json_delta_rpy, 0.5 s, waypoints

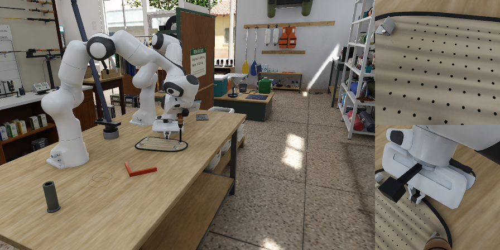R 486 65 189, -45 38 -81, 66 75 -2, 33. L 377 84 25, 23 -69 -69, -95 -31 0, 0. Camera 1134 -1221 605, -40 86 -32, 91 42 -2

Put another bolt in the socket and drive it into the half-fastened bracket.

{"right": {"position": {"x": 0.2, "y": 0.9, "z": -4.9}, "rotation": {"roll": -0.1, "pitch": 0.0, "yaw": 0.0}, "grip": 0.29}, "left": {"position": {"x": -1.3, "y": -0.2, "z": -4.9}, "rotation": {"roll": 0.1, "pitch": 0.3, "yaw": 0.0}}}
